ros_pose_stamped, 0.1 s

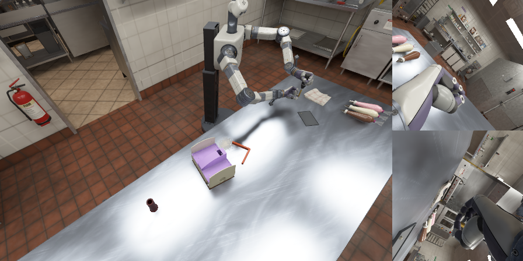R 637 -140 101, 98 -6 -17, 6 100 0, 0, tips 18 39 106, 19 52 108, 6 44 70, -9 40 63, -21 40 57. L 643 -206 281, 11 -99 1, -99 -11 -3, 0, tips 18 -32 123, 21 -41 122, 5 -34 118, -10 -39 74, -22 -37 72. Base. Camera 375 -1476 1075, -28 60 -75, 93 36 -7
right_pose: {position: {x: 0.6369, y: -0.1398, z: 0.1011}, orientation: {x: 0.023, y: 0.765, z: -0.020, w: 0.643}}
right_gripper: {position: 0.0000}
right_thumb: {thumb_x: 0.0179, thumb_y: 0.0387, thumb_z: 0.1063}
right_index: {index_x: 0.0191, index_y: 0.0515, index_z: 0.1079}
right_middle: {middle_x: 0.0064, middle_y: 0.0438, middle_z: 0.0703}
right_ring: {ring_x: -0.0094, ring_y: 0.0403, ring_z: 0.0626}
right_little: {little_x: -0.0211, little_y: 0.0399, little_z: 0.0567}
left_pose: {position: {x: 0.6429, y: -0.2057, z: 0.2806}, orientation: {x: 0.516, y: -0.477, z: 0.537, w: 0.467}}
left_gripper: {position: 0.0000}
left_thumb: {thumb_x: 0.0178, thumb_y: -0.0320, thumb_z: 0.1225}
left_index: {index_x: 0.0212, index_y: -0.0405, index_z: 0.1218}
left_middle: {middle_x: 0.0046, middle_y: -0.0337, middle_z: 0.1176}
left_ring: {ring_x: -0.0098, ring_y: -0.0390, ring_z: 0.0740}
left_little: {little_x: -0.0220, little_y: -0.0375, little_z: 0.0722}
base: {forward: 0.0000, left: 0.0000, turn_left: 0.000}

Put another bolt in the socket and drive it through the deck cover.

right_pose: {position: {x: 0.6368, y: -0.1397, z: 0.1018}, orientation: {x: 0.023, y: 0.765, z: -0.020, w: 0.644}}
right_thumb: {thumb_x: 0.0176, thumb_y: 0.0405, thumb_z: 0.1062}
right_index: {index_x: 0.0200, index_y: 0.0486, index_z: 0.1063}
right_middle: {middle_x: 0.0062, middle_y: 0.0438, middle_z: 0.0710}
right_ring: {ring_x: -0.0095, ring_y: 0.0403, ring_z: 0.0626}
right_little: {little_x: -0.0209, little_y: 0.0399, little_z: 0.0566}
left_pose: {position: {x: 0.6430, y: -0.2056, z: 0.2804}, orientation: {x: 0.518, y: -0.478, z: 0.535, w: 0.466}}
left_thumb: {thumb_x: 0.0223, thumb_y: -0.0500, thumb_z: 0.1164}
left_index: {index_x: 0.0153, index_y: -0.0247, index_z: 0.1111}
left_middle: {middle_x: 0.0043, middle_y: -0.0328, middle_z: 0.1170}
left_ring: {ring_x: -0.0100, ring_y: -0.0398, ring_z: 0.0662}
left_little: {little_x: -0.0215, little_y: -0.0395, little_z: 0.0597}
base: {forward: 0.0000, left: -0.0002, turn_left: 0.000}
